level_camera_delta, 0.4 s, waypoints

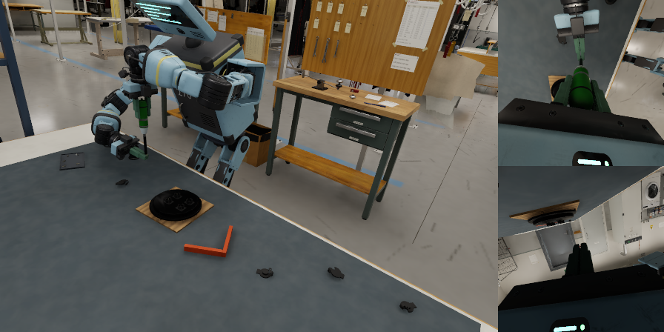R -368 594 1132, 90 22 -38, 39 -1 92, 2. L -361 412 1125, 1 100 1, 67 -2 74, 33. Base. Camera 1466, 4 47 88, 100 -10 0

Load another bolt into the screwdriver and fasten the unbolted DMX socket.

R499501500500500499498 L502501500500448500467
